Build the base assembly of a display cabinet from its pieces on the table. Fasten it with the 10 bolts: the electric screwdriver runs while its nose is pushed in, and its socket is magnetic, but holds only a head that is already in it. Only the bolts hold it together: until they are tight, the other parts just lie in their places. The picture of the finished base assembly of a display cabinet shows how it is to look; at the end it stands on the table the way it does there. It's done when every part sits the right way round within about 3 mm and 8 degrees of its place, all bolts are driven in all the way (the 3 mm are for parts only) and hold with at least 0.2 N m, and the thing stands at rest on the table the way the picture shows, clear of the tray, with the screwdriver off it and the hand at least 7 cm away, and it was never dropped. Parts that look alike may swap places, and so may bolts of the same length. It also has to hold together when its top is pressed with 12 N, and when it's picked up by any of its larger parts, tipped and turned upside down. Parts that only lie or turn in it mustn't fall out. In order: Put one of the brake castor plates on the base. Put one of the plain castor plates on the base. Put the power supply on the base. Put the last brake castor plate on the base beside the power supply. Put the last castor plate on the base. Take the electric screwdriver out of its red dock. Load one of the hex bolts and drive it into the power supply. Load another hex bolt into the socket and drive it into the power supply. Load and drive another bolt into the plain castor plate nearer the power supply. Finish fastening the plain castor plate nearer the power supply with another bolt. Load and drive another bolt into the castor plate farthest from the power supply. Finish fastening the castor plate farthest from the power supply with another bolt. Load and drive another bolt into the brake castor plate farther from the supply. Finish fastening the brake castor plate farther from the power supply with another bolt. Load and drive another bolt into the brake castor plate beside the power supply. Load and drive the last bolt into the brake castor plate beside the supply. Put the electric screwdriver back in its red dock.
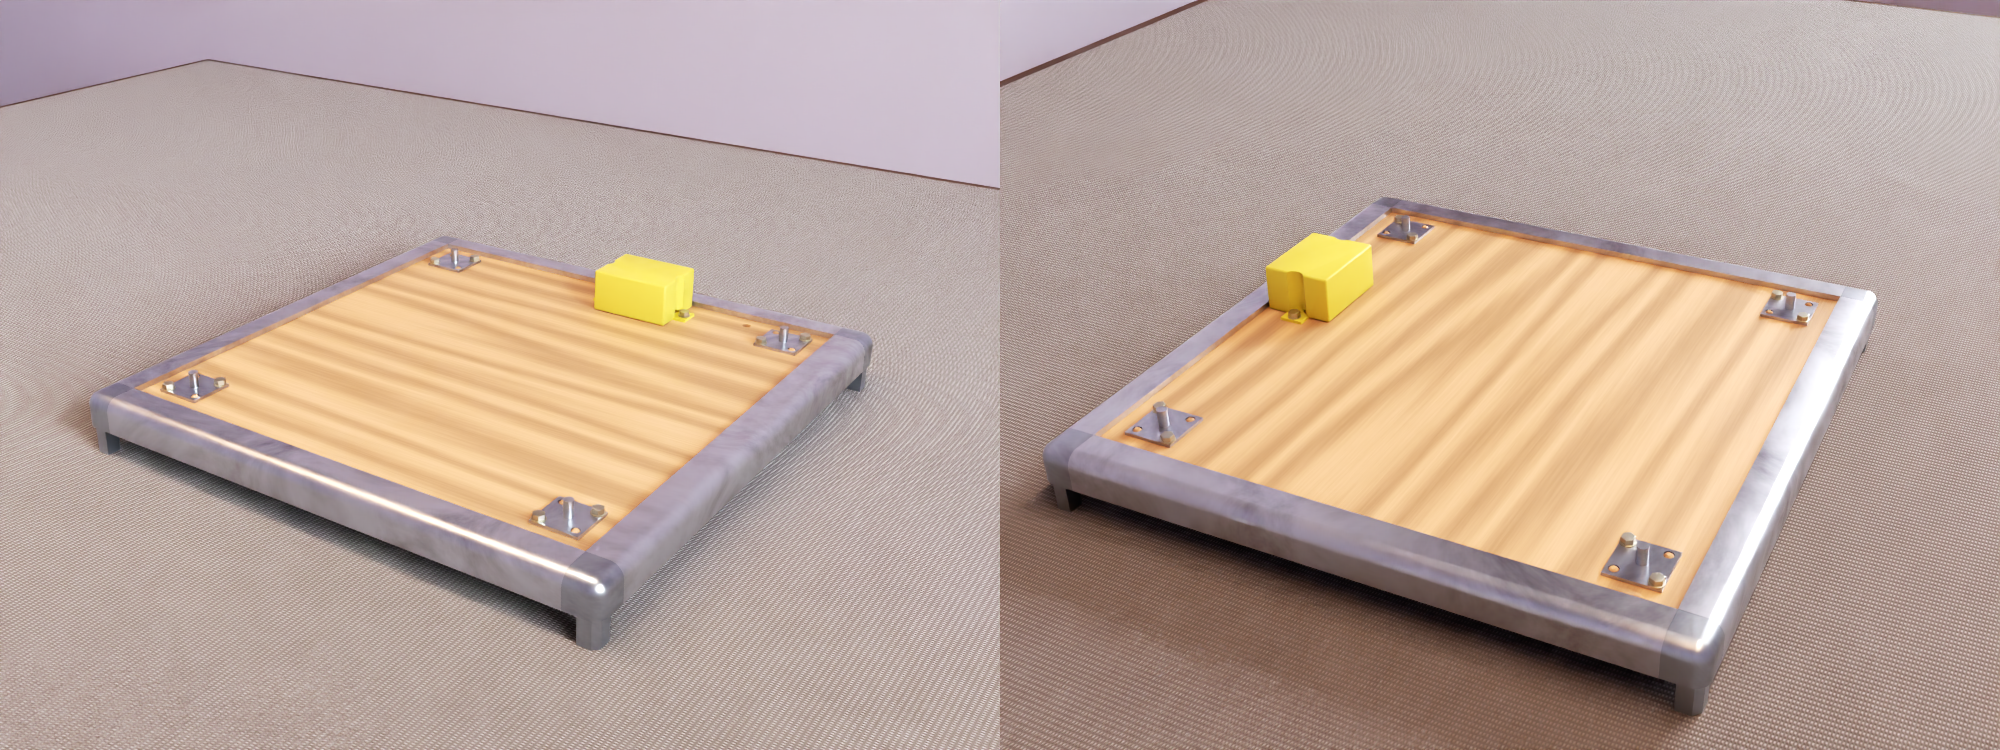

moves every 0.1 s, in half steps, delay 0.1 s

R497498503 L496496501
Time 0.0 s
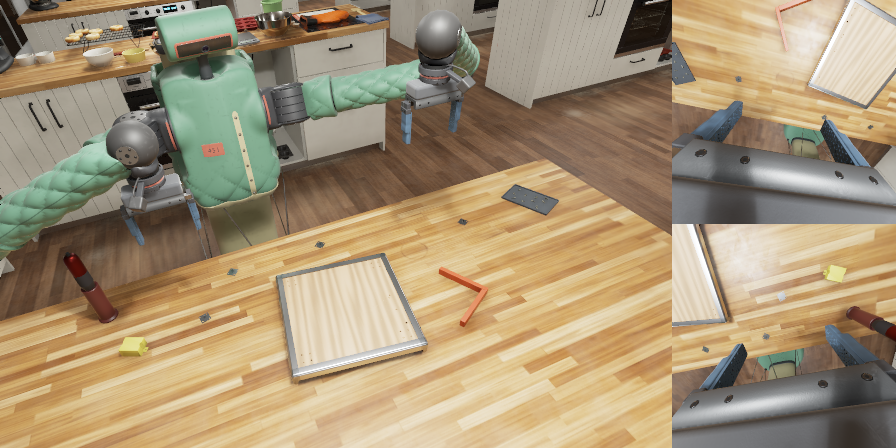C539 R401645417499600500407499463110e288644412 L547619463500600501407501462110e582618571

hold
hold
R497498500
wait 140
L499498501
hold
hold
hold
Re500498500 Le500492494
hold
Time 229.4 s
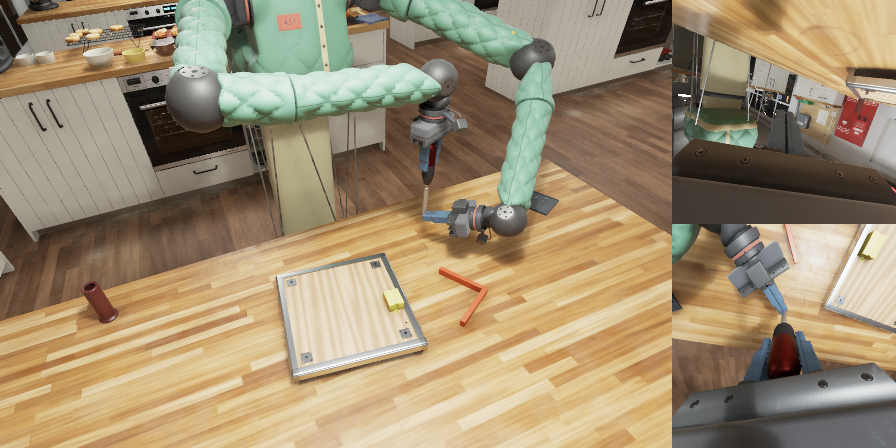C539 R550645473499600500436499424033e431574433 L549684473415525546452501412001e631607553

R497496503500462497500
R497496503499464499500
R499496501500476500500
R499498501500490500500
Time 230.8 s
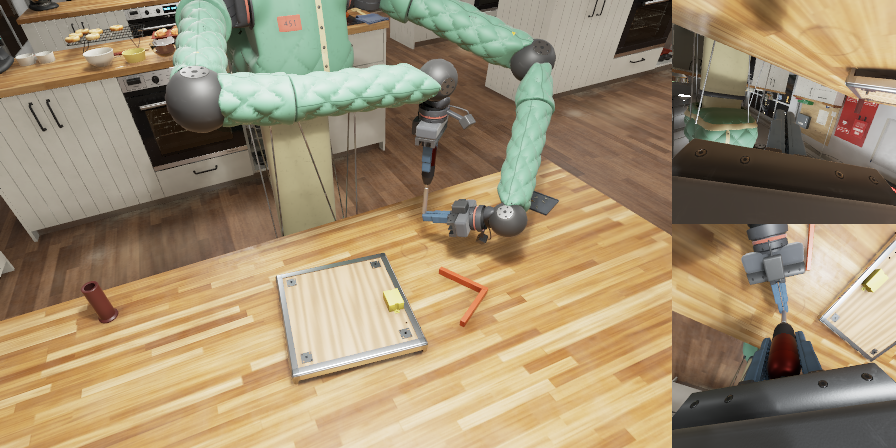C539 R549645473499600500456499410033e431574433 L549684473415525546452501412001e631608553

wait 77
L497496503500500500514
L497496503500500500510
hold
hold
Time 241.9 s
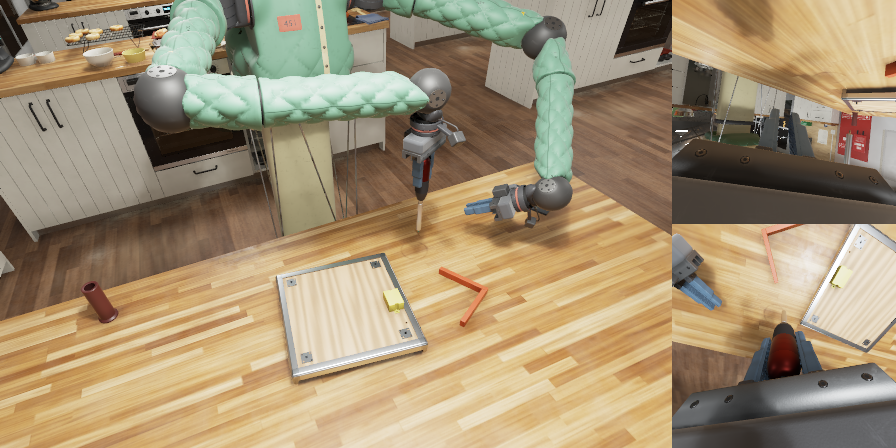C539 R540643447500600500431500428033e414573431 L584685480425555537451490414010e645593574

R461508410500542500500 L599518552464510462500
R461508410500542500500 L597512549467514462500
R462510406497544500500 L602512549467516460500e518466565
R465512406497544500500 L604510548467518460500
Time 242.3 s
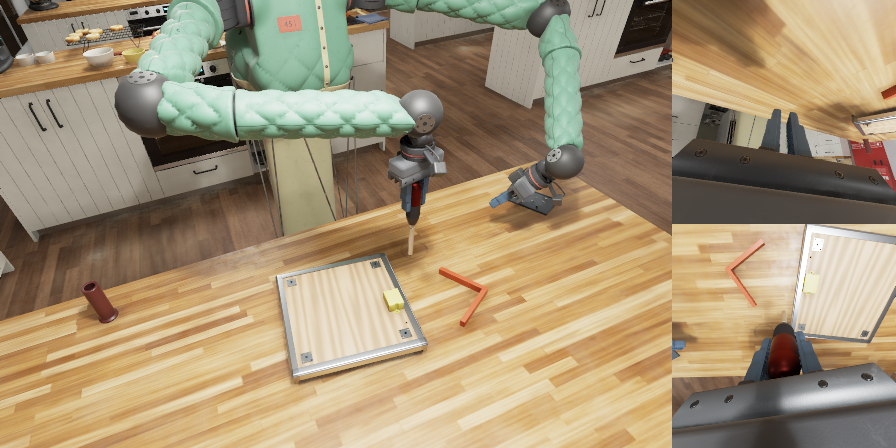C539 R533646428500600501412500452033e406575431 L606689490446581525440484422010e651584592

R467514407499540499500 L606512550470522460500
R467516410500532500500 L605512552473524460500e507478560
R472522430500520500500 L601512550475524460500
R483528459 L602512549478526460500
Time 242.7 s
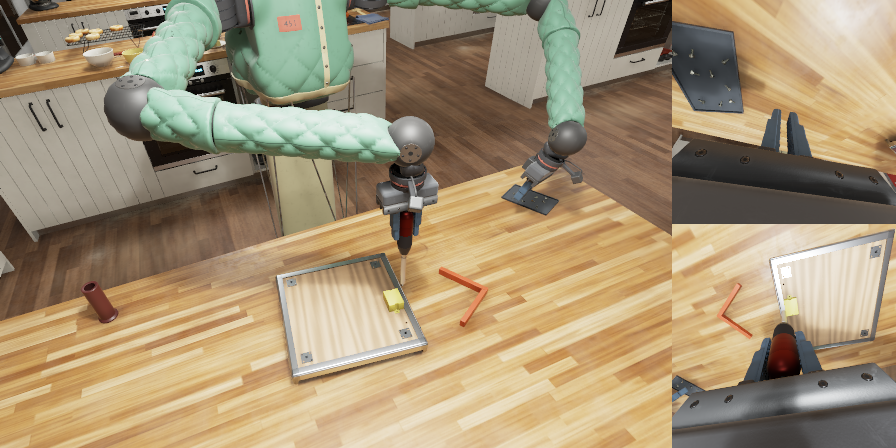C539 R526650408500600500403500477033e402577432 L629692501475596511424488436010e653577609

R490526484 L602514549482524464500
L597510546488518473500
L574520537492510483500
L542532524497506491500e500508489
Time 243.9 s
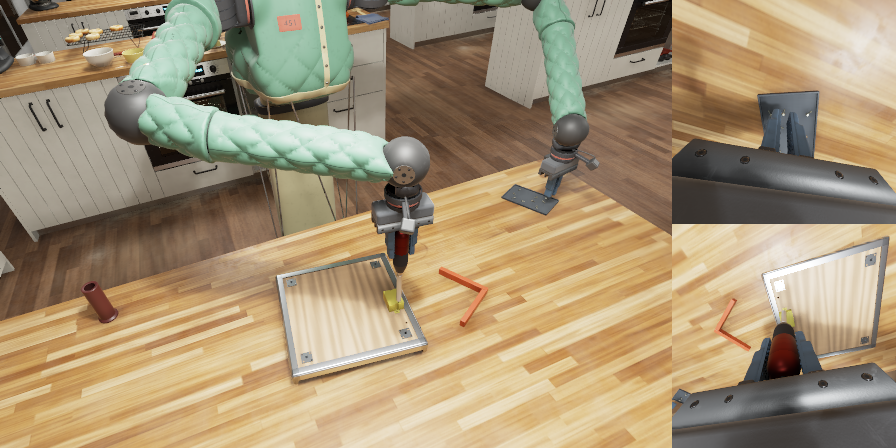C539 R525654405500600500402500479033e402579432 L654701513500600501413501450010e653576620

hold
hold
hold
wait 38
R496508501500502500500 L497508500500502500500
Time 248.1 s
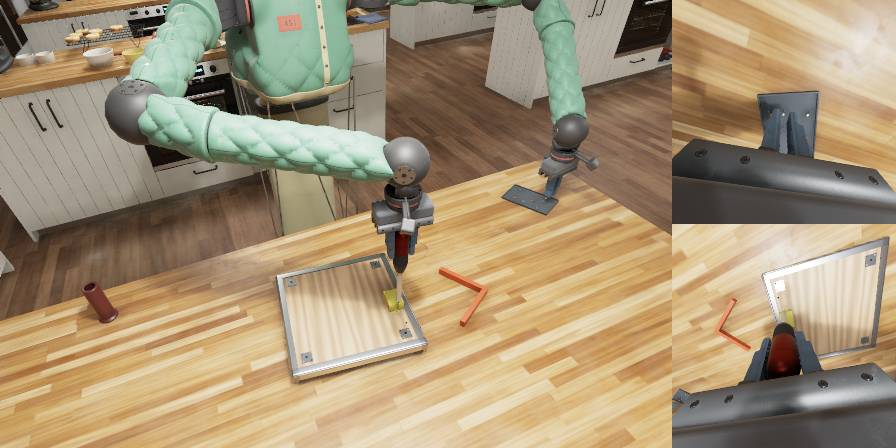C539 R525654404500600500402500479033e402579432 L654701512500600501413501450010e653576620

R496528501 L496526498500506500500
R496538501 L493538498500508500500
R497534503 L494536500
R498520504 L499522501
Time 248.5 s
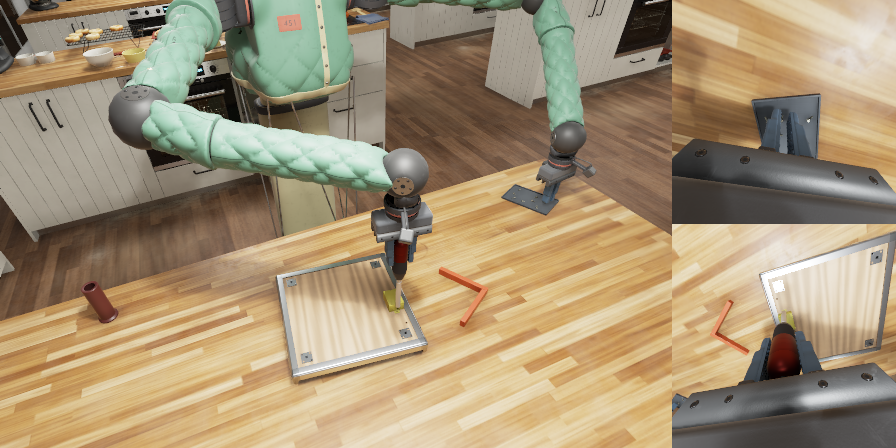C539 R525662404500600500402500480033e402583432 L653708512500600502411501454010e652579616

L499506501499500499500
hold
hold
hold
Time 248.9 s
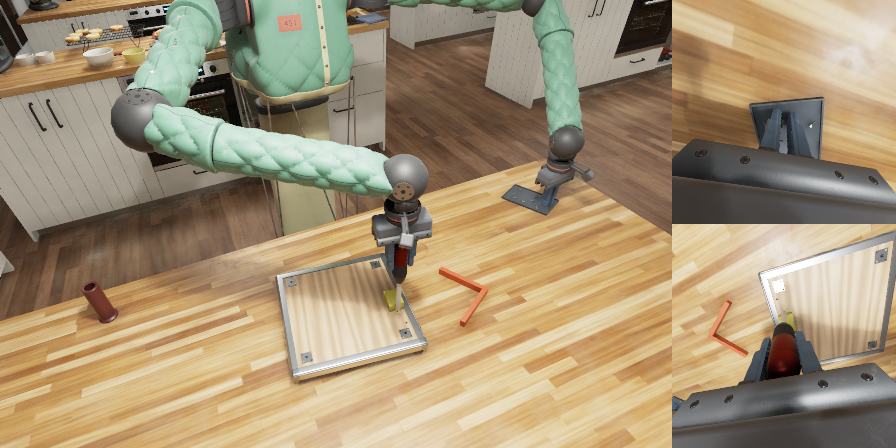C539 R525663405500600500402500479033e402583432 L653709512500600501411501454010e652579616

hold
hold
hold
hold
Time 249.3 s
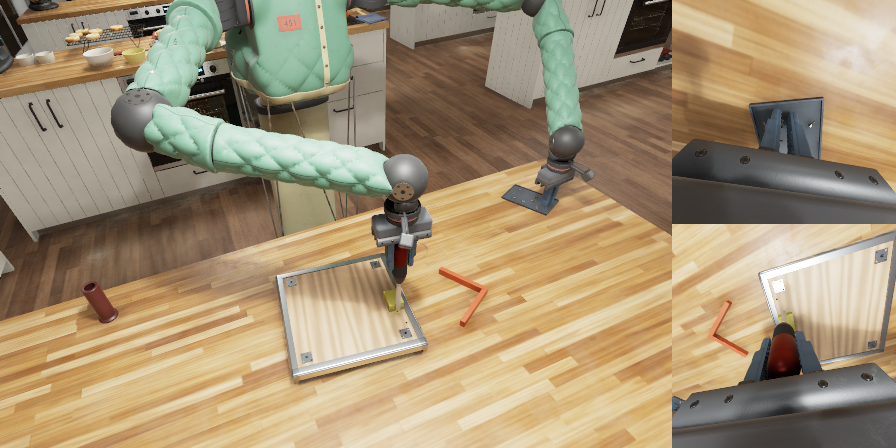C539 R525663405500600500402500479033e402583432 L653709512500600501411501454010e652579616

hold
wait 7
L497498503
L497500503
L497498503500500500497
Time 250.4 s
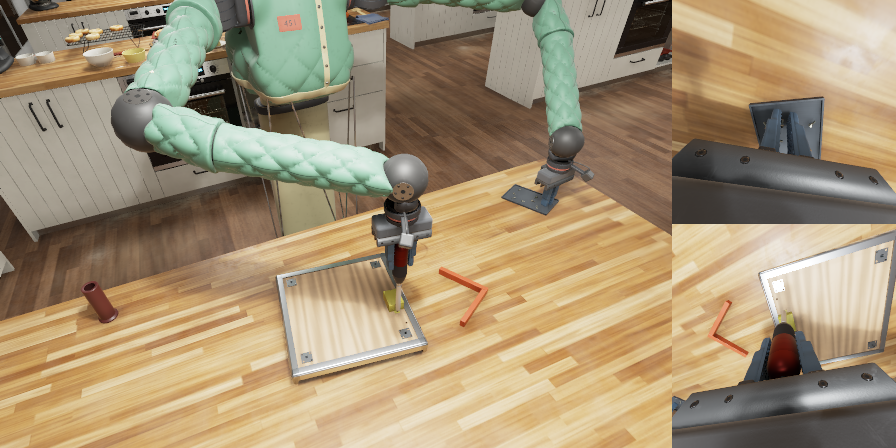C539 R525663405500600500402500479033e402583432 L653710512500600501411501454010e652580616

L497496500500500500508
L497496500500500500508
L499496501500500500497
L497496503500500500497
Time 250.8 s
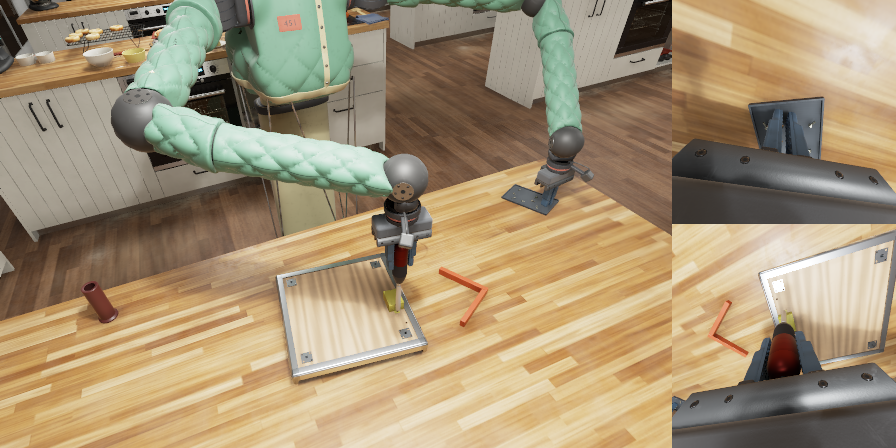C539 R525663405500600500402500479033e402583432 L653710512500600501411501454002e652580616

hold
hold
L499496501
hold
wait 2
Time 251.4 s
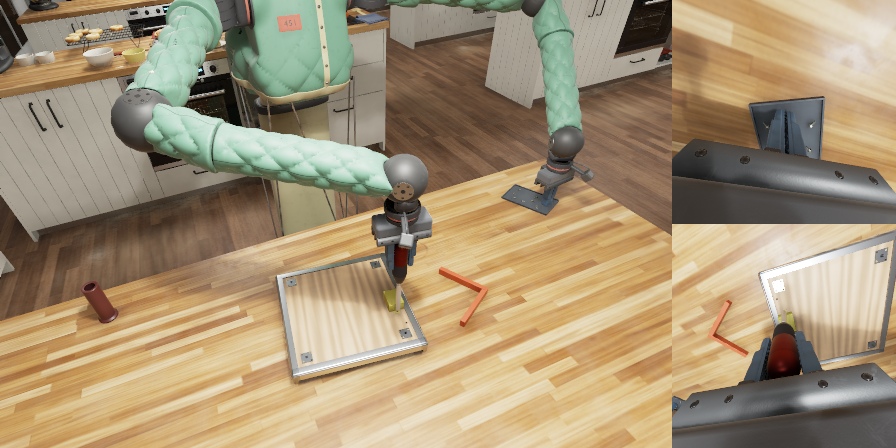C539 R525663405500600500402500479033e402583432 L653710512500600501411501454002e652580616

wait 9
L497490500500500500497
L497478500
L499466501
L499460501
L499464501
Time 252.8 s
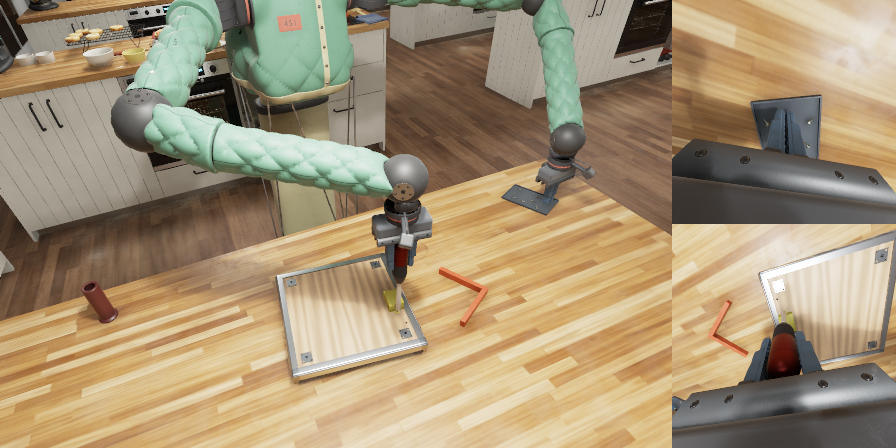C539 R525663405500600500402500479033e402583432 L653706512500600501411500454001e653578618

hold
L497492500
hold
hold
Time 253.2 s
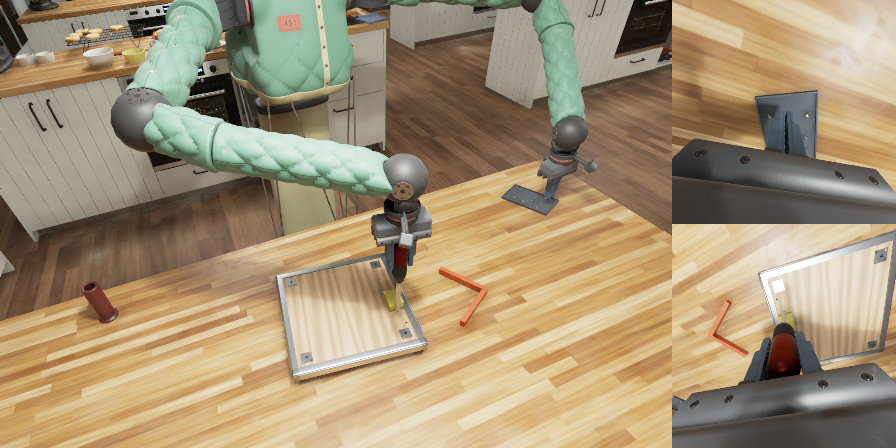C539 R525663405500600500402500479033e402583432 L653702512500600501411500454001e653577619

hold
hold
hold
hold
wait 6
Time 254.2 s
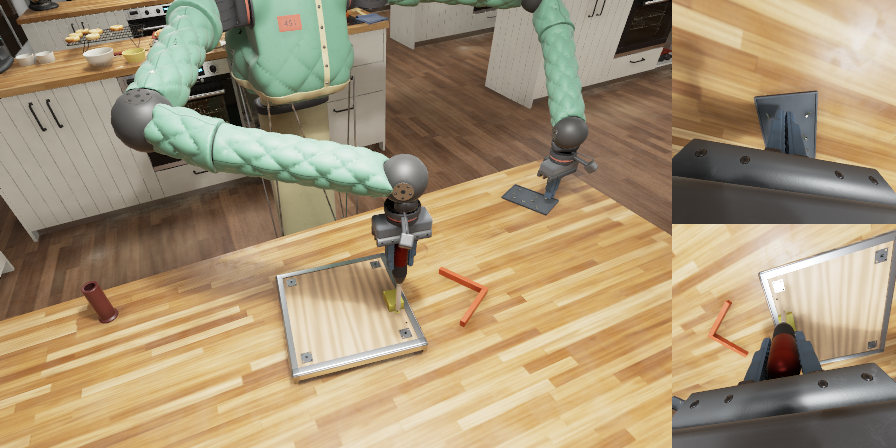C539 R525663405500600500402500479033e402583432 L653702512500600501411500454001e653577619

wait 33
R497496503
R497498503
R496500504
R497502503
hold
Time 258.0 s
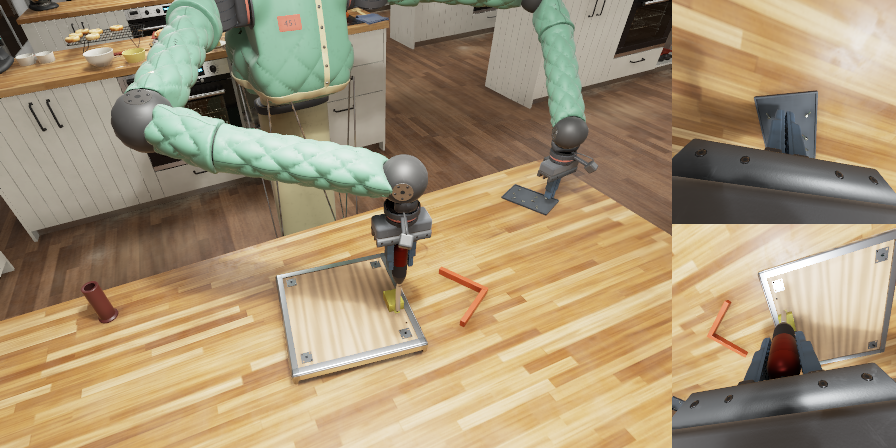C539 R525664405500600500402500479033e402584432 L653702512500600501411500454001e653577619

R497496503
hold
hold
R497496500
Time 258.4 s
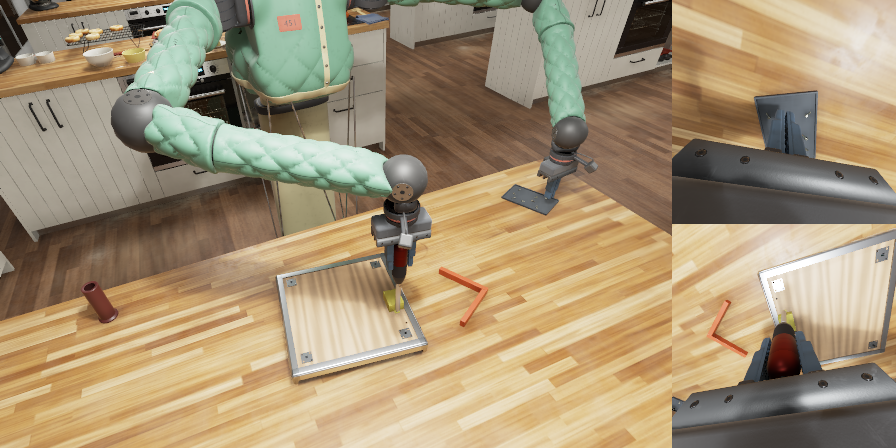C539 R525664405500600500402500479033e402584432 L653702512500600501411500454001e653577619

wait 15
R497496500
R499496501
hold
R500498503
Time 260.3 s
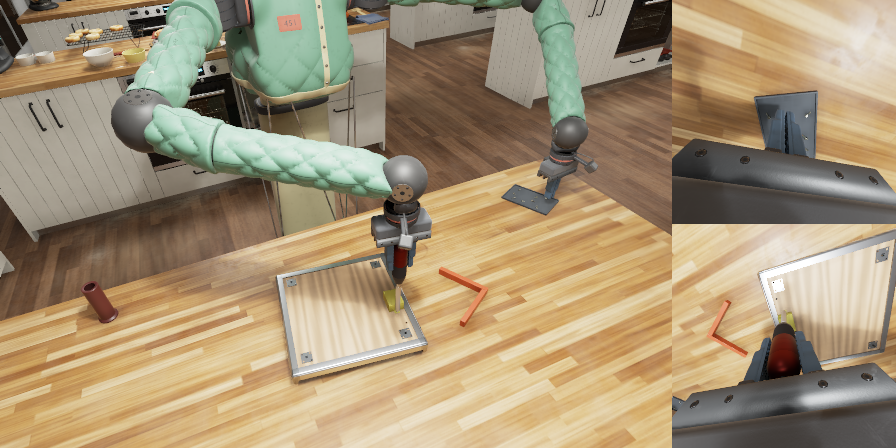C539 R525664405500600500402500479033e402583432 L653702512500600501411500454001e653577619

R498498504
hold
R496496504
R494496503
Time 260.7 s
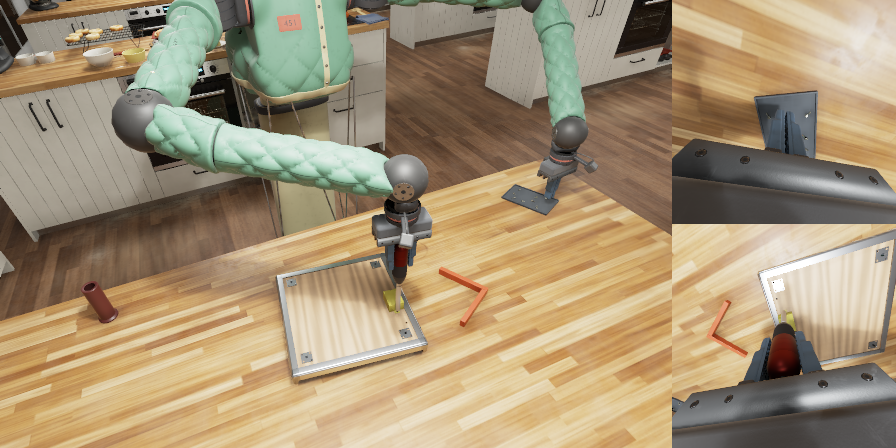C539 R525664405499600500402499479033e402583432 L653702512500600501411500454001e653577619

R493496501
R494496500
R496496498
R499496499
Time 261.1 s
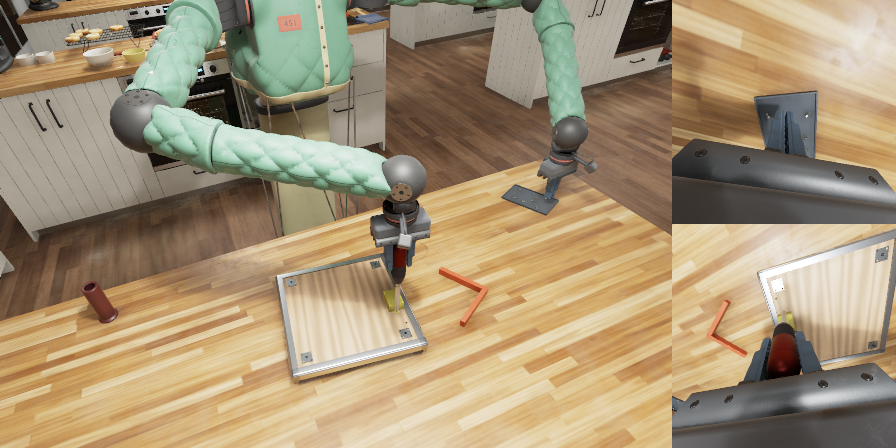C539 R524664405500600500402500479033e402584432 L653702512500600501411500454001e653577619

hold
R499496501
R500498503
hold
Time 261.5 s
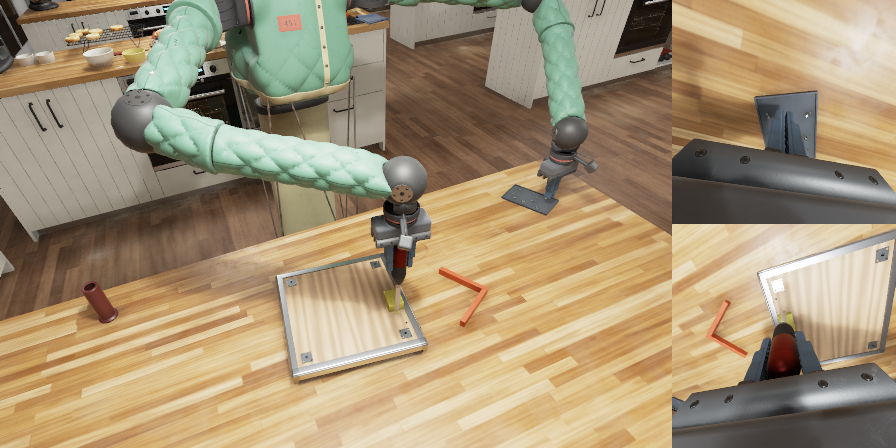C539 R524664405500600501402500479033e402584432 L653702512500600501411500454001e653577619

hold
hold
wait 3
Re513528505
hold
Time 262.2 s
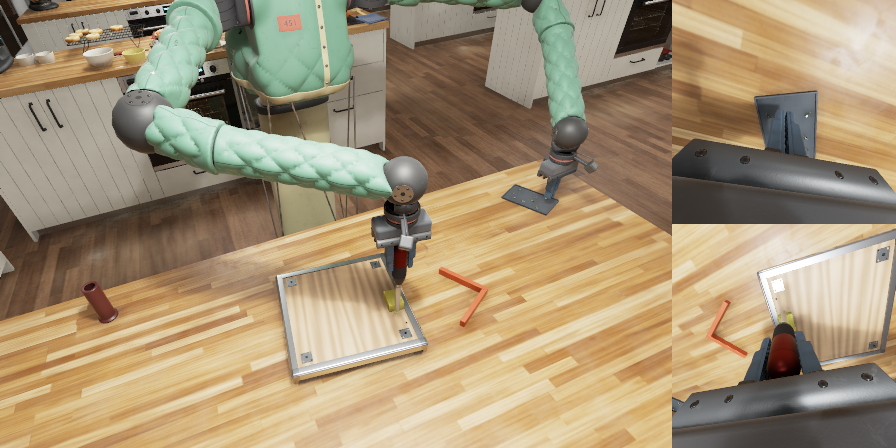C539 R525664405499600500402499479033e402585433 L653702512500600501411500454001e653577619

hold
hold
hold
hold
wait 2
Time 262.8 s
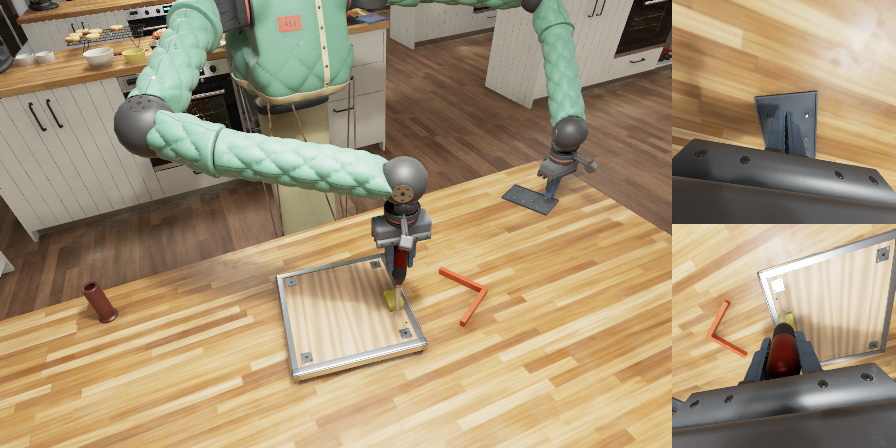C539 R525664405499600500402500479033e402587433 L653702512500600501411500454001e653577619

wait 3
R496498501
R496504501
R496506501
R497508503
hold
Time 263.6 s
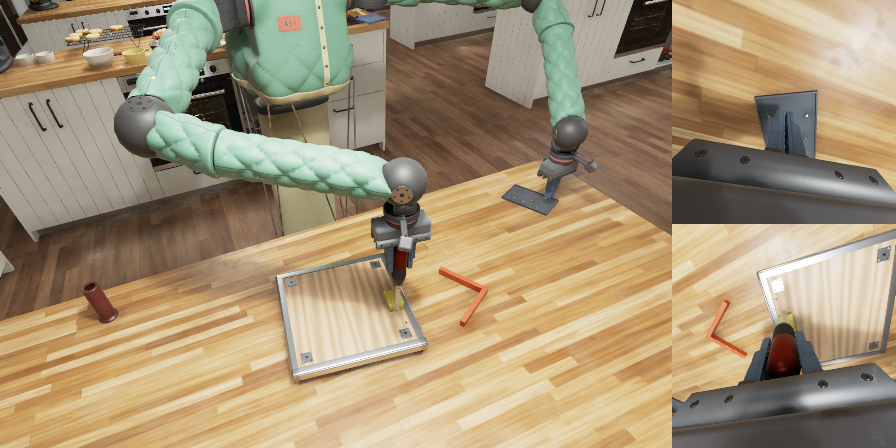C539 R524665405500600500402500479033e402587433 L653702512500600501411500454001e653577619

hold
hold
R497506503
hold
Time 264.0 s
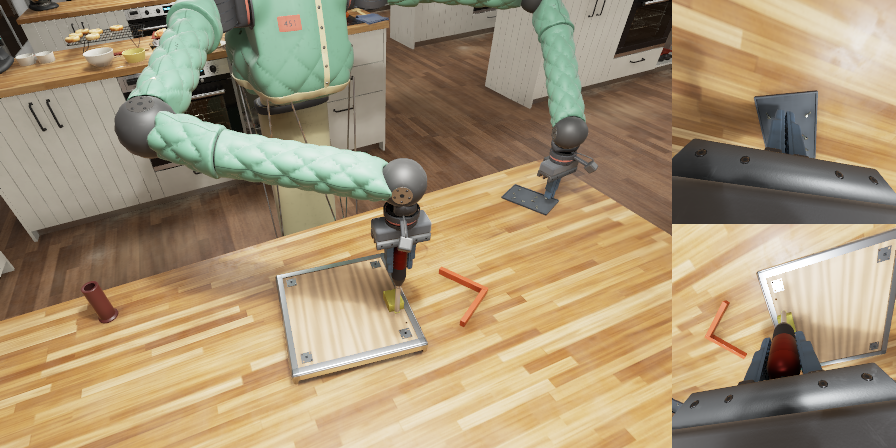C539 R524665405499600500402500479033e402587433 L653702512500600501411500454001e653578619

hold
hold
R497506503
hold
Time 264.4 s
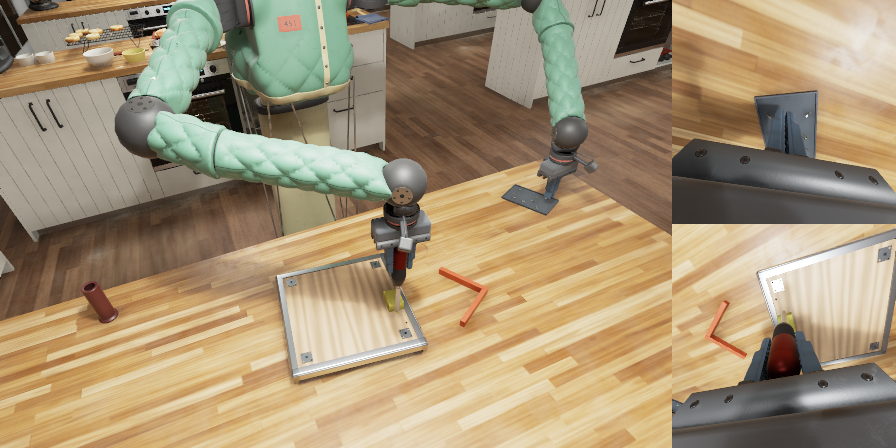C539 R524666405499600500402499479033e402587433 L653702512500600501411500454001e653578619

R496506504
hold
hold
hold
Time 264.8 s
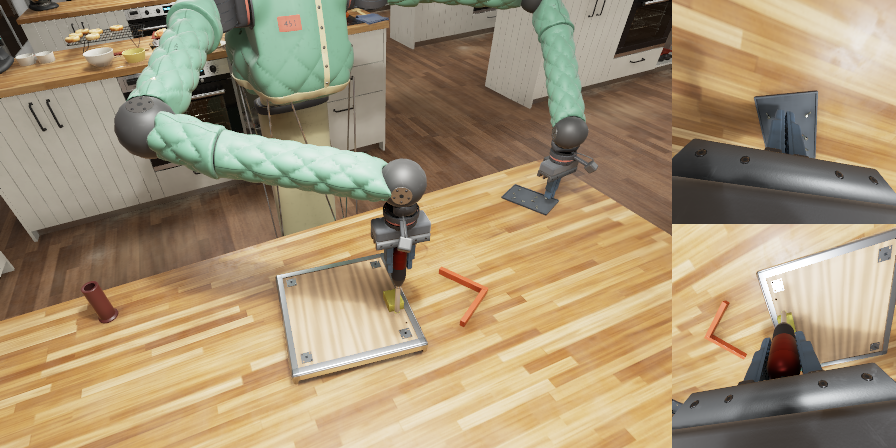C539 R524666405500600500402500479033e402587433 L653702512500600501411500454001e653578619

R496506501
hold
hold
hold
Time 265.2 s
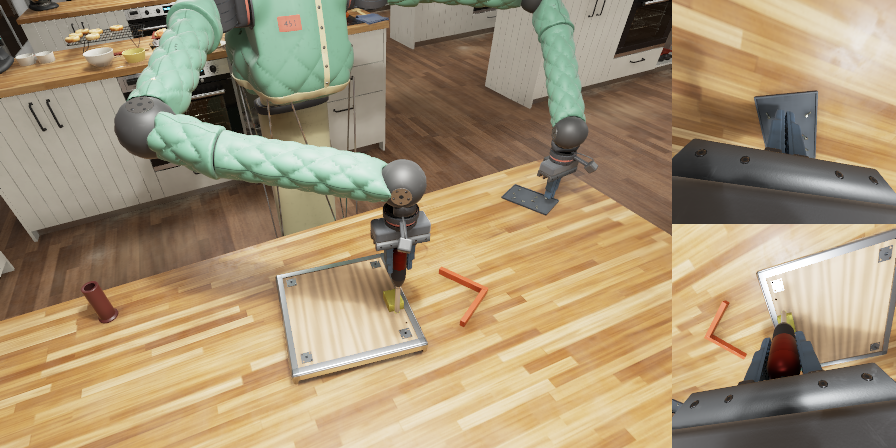C539 R524666405500600500402500479033e402588433 L653702512500600501411500454001e653578619

R497506503
hold
hold
hold
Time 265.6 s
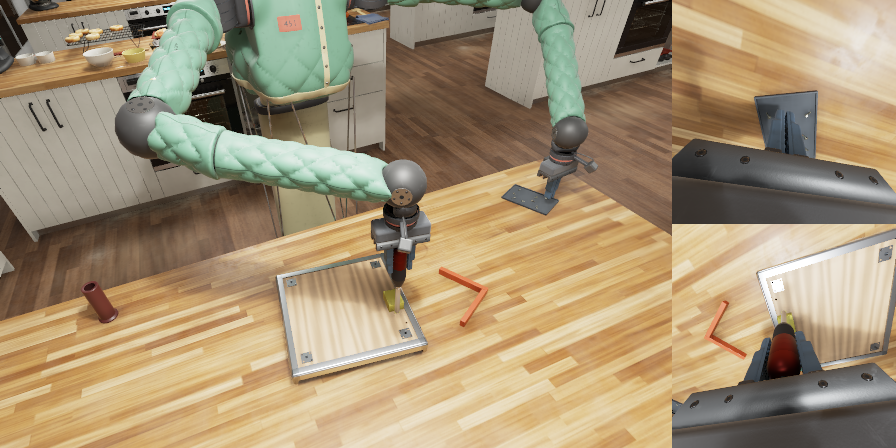C539 R524666405500600500402500479033e402588433 L653702512500600501411500454001e653578619

R497506503
hold
hold
R497506503
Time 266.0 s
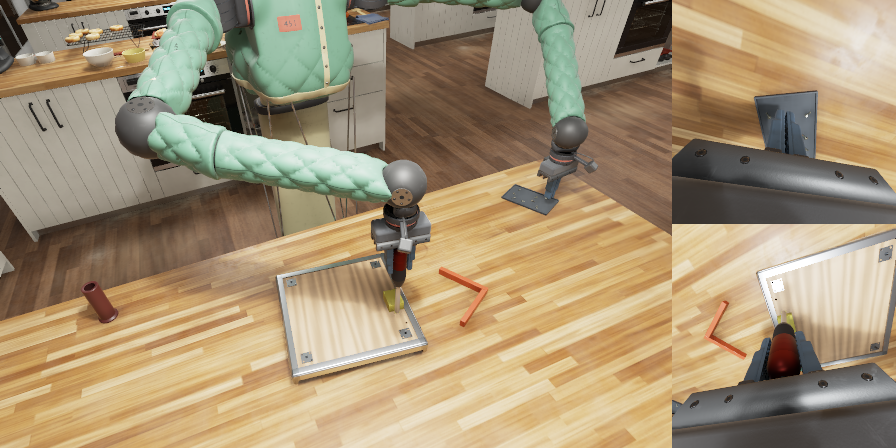C539 R524666405499600500402499479033e402588433 L653702512500600501411500454001e653578619

hold
hold
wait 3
R496508504
hold
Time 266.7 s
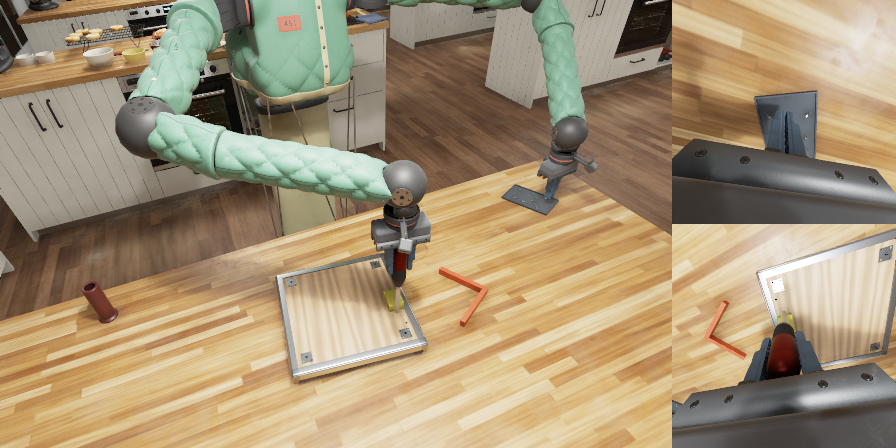C539 R524666405499600500402499479033e402588433 L653702512500600501411500454001e653578619

R497506503
hold
hold
hold
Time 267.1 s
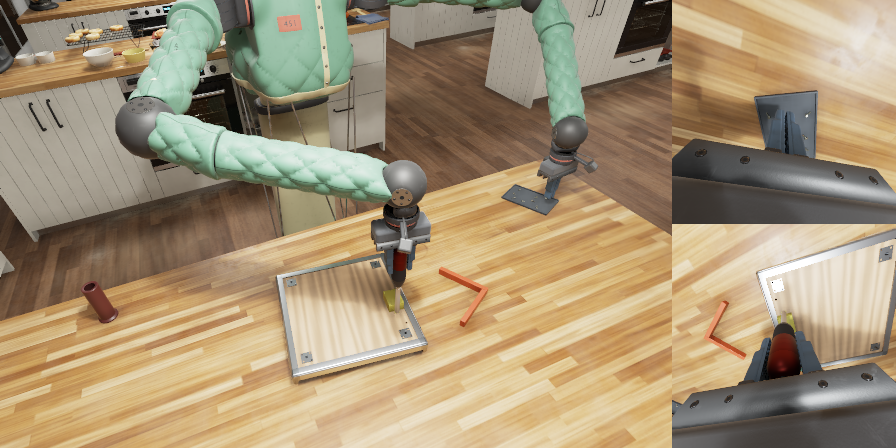C539 R524666405499600500402499479033e402588433 L653702512500600501411500454001e653578619

hold
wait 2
Re513532507
hold
hold
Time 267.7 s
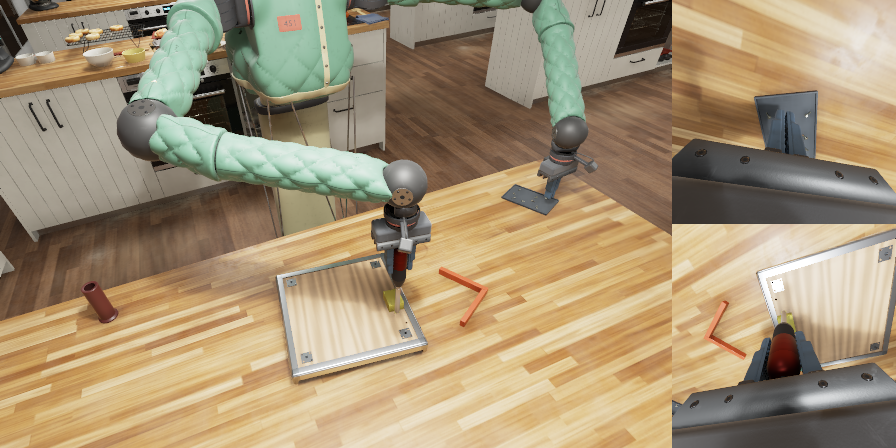C539 R524666405499600500402499479033e402590434 L653702512500600501411500454001e653577619

R496506501
hold
hold
hold
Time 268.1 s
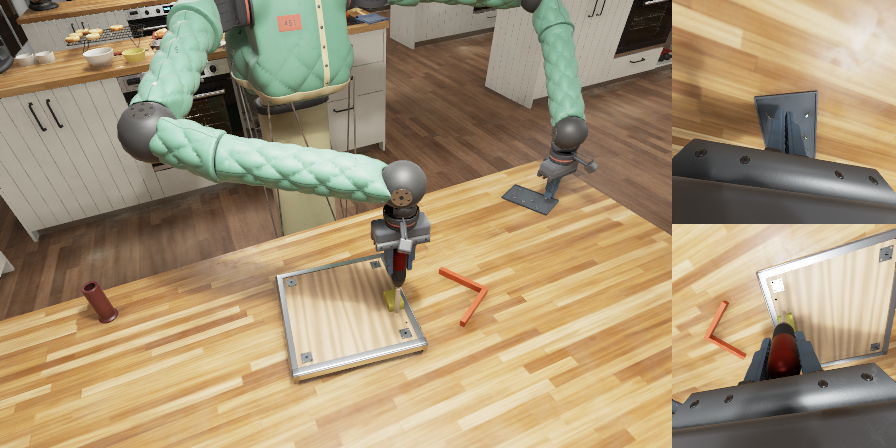C539 R524666405500600500402500479033e402590434 L653702512500600501411500454001e653577619

hold
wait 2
R497502503
R499496501
R497490500
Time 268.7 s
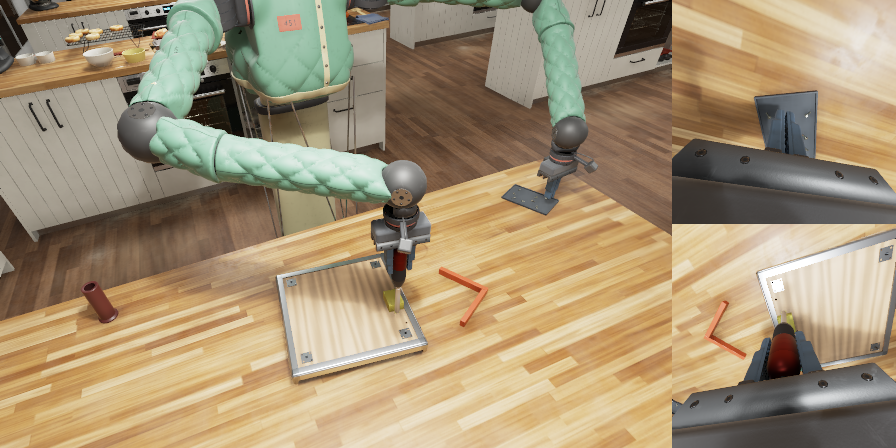C539 R524666405500600500402500479033e402590434 L653702512500600501411500454001e653577619

R497486500
R497484500
hold
hold
